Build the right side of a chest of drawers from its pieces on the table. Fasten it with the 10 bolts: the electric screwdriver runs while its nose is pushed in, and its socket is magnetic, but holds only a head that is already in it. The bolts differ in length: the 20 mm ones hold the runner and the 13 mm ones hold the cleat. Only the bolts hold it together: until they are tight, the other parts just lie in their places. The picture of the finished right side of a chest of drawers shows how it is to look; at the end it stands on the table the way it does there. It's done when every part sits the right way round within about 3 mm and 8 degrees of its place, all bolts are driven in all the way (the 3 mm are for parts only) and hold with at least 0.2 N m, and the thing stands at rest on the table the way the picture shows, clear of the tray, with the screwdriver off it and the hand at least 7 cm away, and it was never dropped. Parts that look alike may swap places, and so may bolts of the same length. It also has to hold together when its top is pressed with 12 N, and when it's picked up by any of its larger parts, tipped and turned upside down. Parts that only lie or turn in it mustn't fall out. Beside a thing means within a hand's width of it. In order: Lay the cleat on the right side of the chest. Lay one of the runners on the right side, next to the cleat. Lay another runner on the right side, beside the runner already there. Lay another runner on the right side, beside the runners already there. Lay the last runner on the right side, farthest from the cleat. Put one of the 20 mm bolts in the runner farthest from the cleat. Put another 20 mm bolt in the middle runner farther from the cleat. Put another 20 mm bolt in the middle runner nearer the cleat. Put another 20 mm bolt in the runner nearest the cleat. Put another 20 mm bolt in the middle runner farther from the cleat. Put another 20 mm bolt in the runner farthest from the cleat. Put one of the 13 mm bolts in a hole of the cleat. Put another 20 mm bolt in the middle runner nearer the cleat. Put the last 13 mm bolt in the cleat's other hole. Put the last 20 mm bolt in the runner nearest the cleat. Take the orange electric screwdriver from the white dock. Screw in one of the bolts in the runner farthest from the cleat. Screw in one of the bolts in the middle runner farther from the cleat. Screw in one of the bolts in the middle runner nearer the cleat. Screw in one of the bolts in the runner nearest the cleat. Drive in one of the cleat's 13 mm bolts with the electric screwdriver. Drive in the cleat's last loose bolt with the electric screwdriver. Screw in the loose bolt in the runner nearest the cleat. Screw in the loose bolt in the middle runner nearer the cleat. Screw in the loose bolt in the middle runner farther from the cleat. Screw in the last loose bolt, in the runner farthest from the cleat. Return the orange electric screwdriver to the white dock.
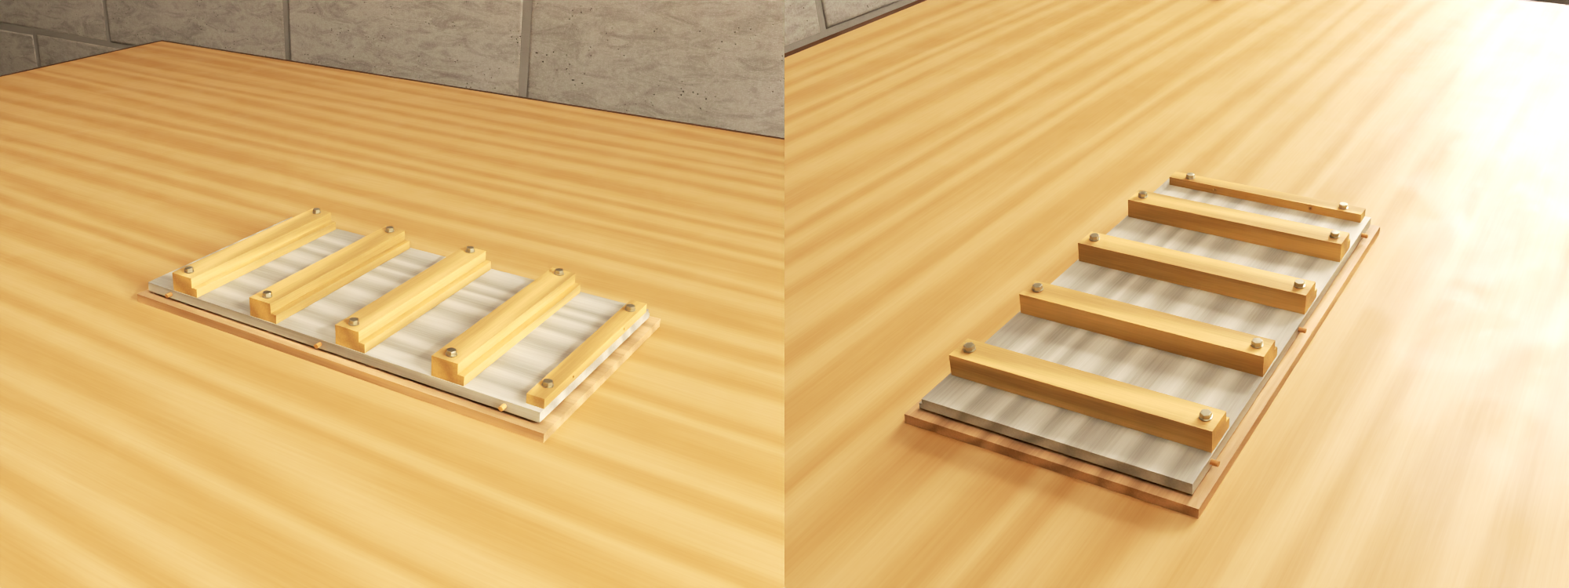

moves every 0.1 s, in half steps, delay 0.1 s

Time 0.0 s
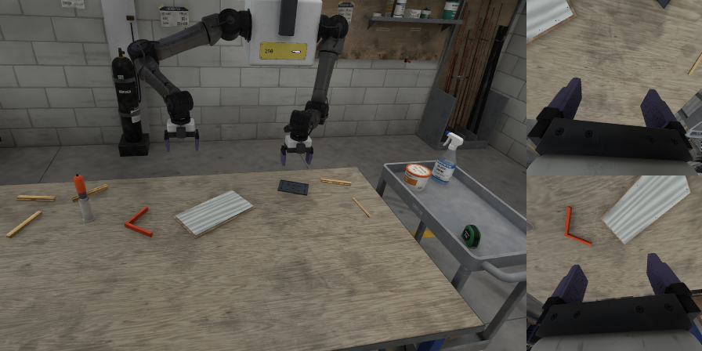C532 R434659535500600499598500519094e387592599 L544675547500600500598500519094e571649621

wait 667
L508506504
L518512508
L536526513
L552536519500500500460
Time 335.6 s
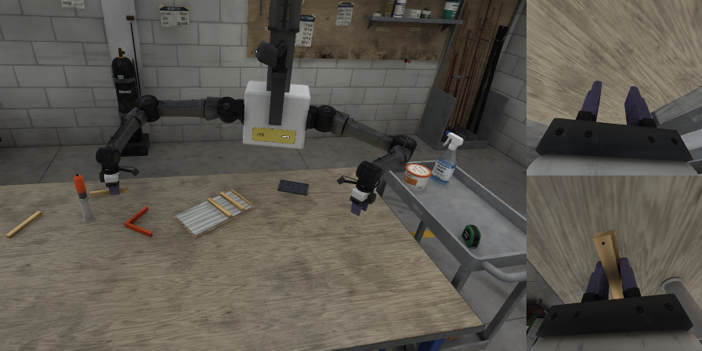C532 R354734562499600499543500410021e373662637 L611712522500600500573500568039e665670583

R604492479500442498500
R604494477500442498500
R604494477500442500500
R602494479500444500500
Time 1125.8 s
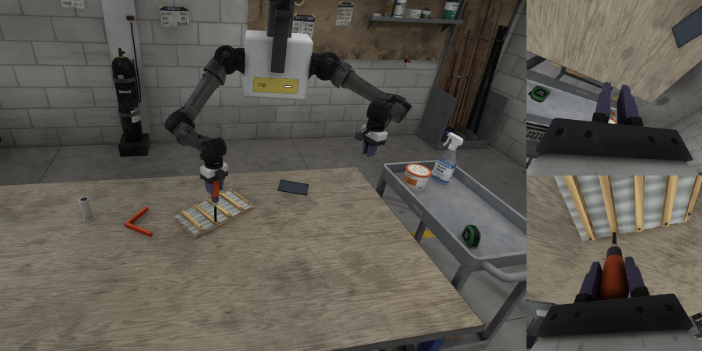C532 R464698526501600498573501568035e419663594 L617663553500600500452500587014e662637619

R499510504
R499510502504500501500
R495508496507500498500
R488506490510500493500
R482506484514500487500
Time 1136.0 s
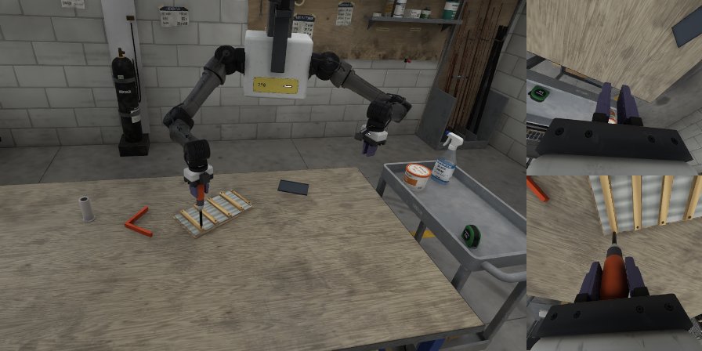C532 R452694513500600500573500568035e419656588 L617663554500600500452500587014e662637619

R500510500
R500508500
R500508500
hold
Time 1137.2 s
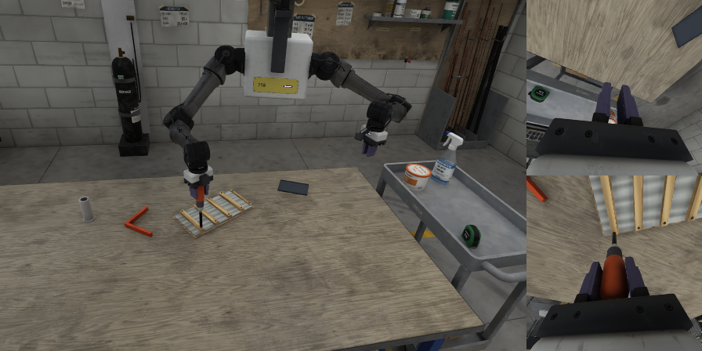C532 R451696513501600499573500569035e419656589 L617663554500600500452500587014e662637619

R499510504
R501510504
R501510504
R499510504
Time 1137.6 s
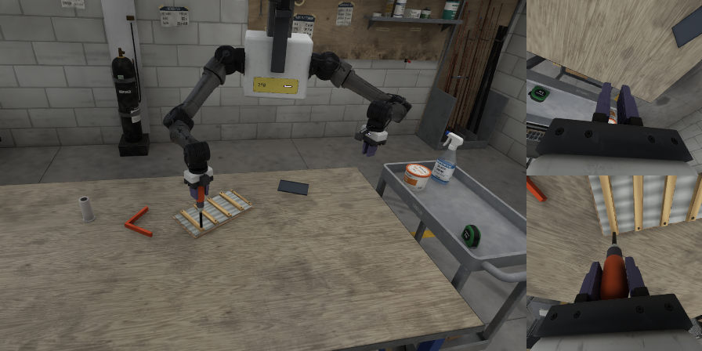C532 R452696513500600498573501569035e419657589 L617663554500600500452500587014e662637619

hold
R499510504
hold
R499510504
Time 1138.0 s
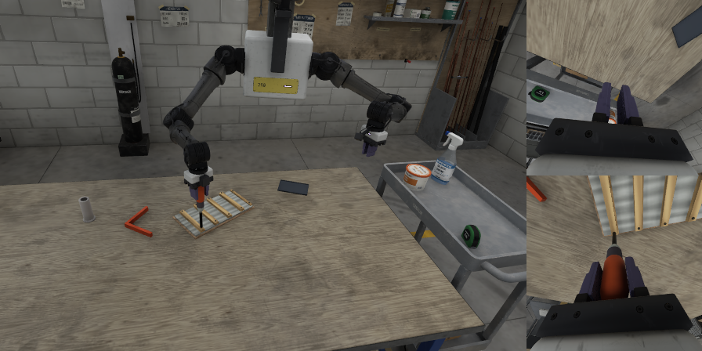C532 R452697513501600498573501569035e419657589 L617663554500600500452500587014e662637619

R499510504
hold
hold
hold
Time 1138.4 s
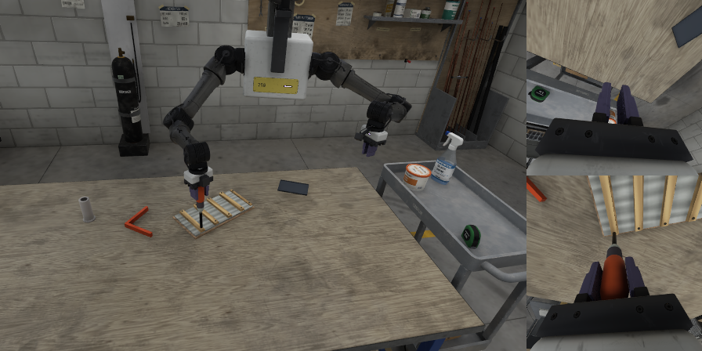C532 R451697513501600498573501569035e419657589 L617663554500600500452500587014e662637619

Re515518504
hold
hold
R499510504
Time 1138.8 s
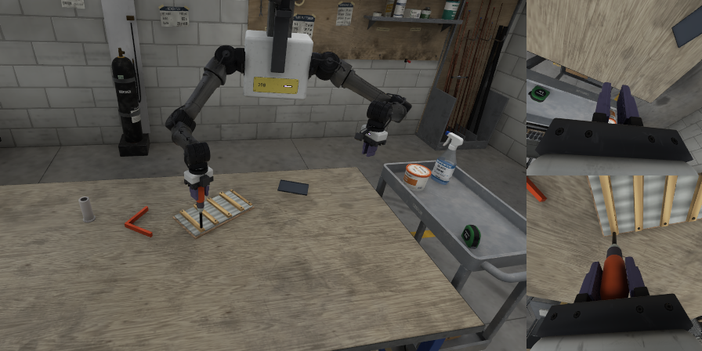C532 R452697513500600498573501569035e421659589 L617663554500600500452500587014e662637619

R499512504
hold
R499510504
hold
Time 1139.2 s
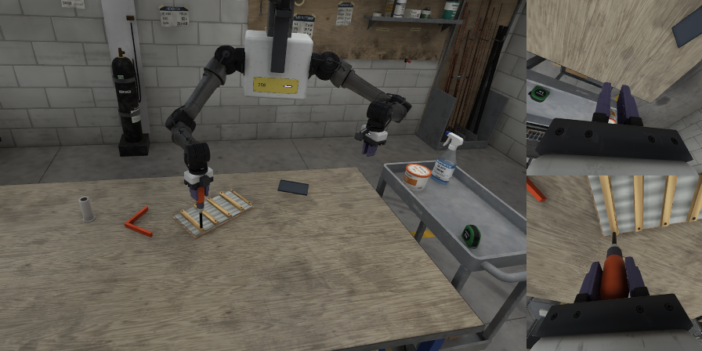C532 R452697513501600499573501569035e421659589 L617663554500600500452500587014e662637619

R499512504
hold
hold
hold
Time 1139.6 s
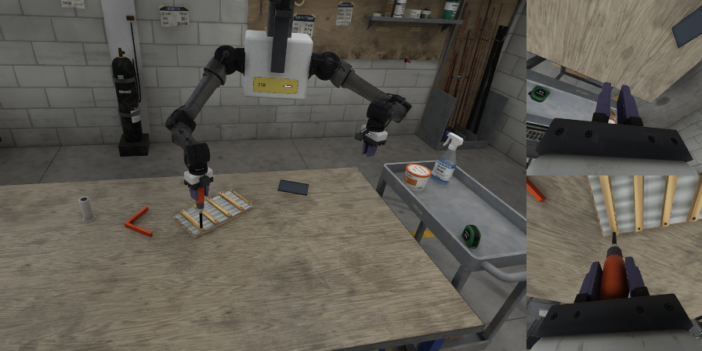C532 R452697513501600499573500569035e421659589 L617663554500600500452500587014e662637619

hold
R499512504
hold
hold
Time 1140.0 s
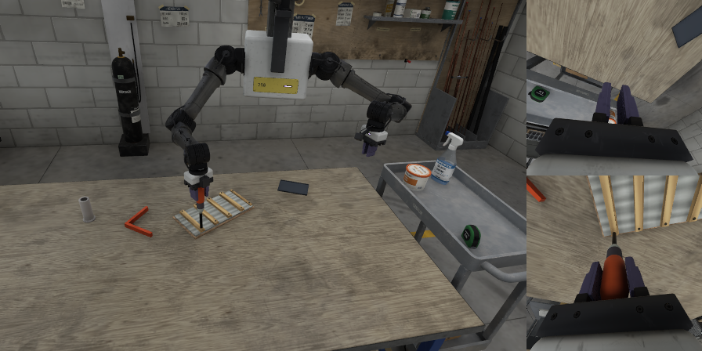C532 R451698513501600499573500569035e421659589 L617663554500600500452500587014e662637619

hold
hold
hold
hold
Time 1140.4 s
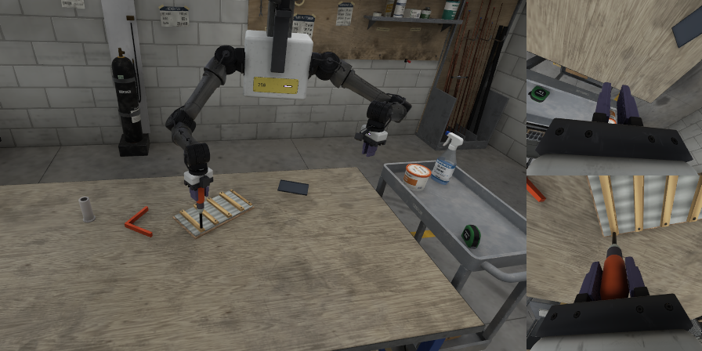C532 R452698513501600499573500569035e421659589 L617663554500600500452500587014e662637619

R499512504
hold
hold
hold
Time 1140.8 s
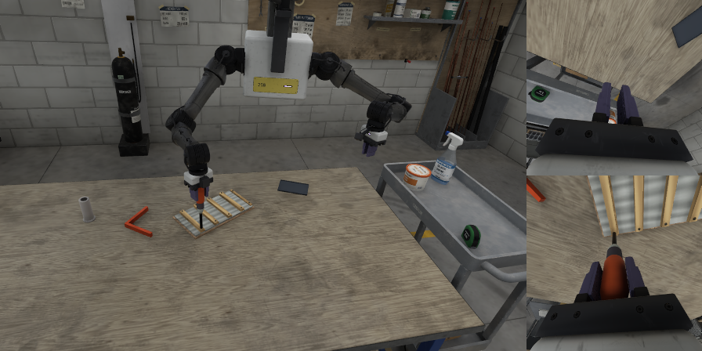C532 R451698513501600499573500569035e421659589 L617663554500600500452500587014e662637619

hold
hold
R499512504
hold
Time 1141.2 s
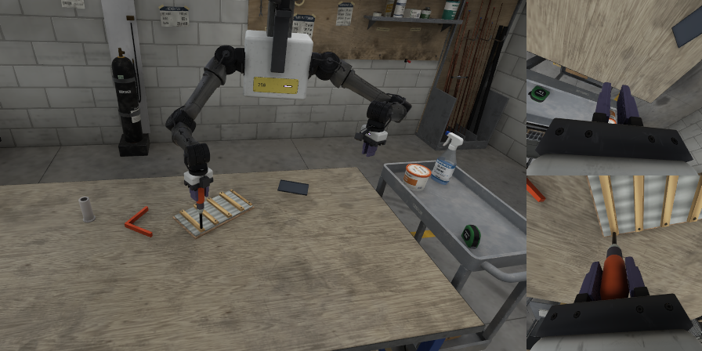C532 R451698513501600499573500569035e421659589 L617663554500600500452500587014e662637619

hold
hold
hold
hold
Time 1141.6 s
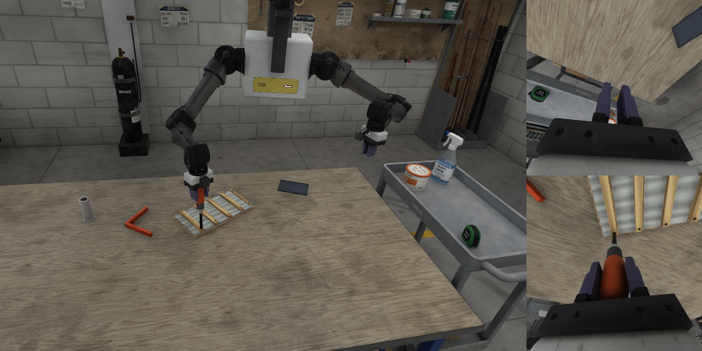C532 R451698513501600499573500569035e421659589 L617663554500600500452500587014e662637619

R498512506
hold
hold
hold
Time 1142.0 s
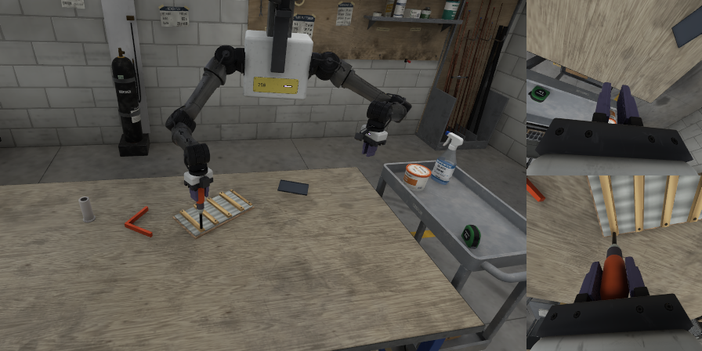C532 R451698513501600498573500569035e421659590 L617663554500600500452500587014e662637619

hold
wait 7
Re517518505
hold
hold
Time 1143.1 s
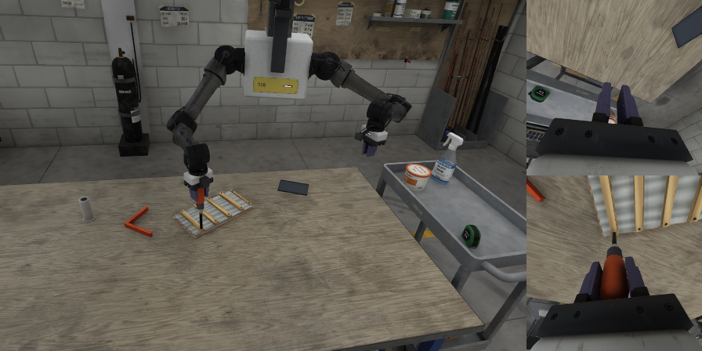C532 R452698513501600498573501569035e423661590 L617663554500600500452500587014e662637619

hold
hold
hold
hold
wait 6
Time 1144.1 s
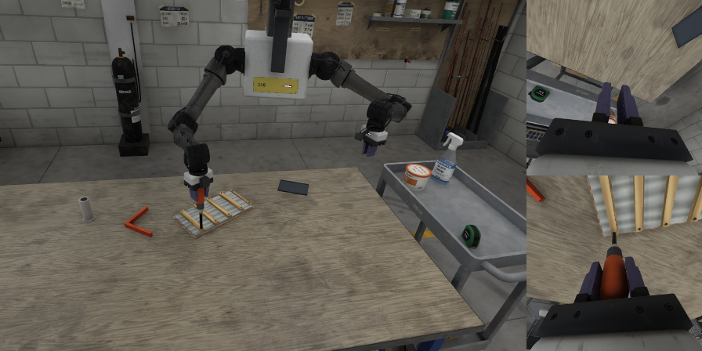C532 R451698513501600498573500569035e423661590 L617663554500600500452500587014e662637619

hold
hold
hold
hold
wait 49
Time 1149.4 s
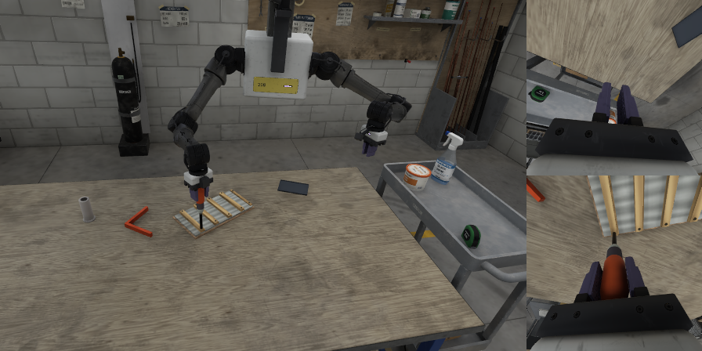C532 R451698513501600498573500569035e423661590 L617663554500600500452500587014e662637619

hold
hold
hold
hold
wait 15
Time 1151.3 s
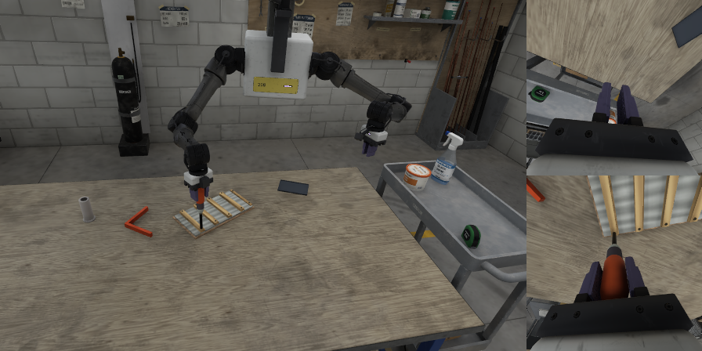C532 R451698513501600498573500569035e423661590 L617663554500600500452500587014e662637619

hold
R499512504
R499510502
R505508506499500504500
R509508511495500509500
R516508517490500514500
R521508521487500515500
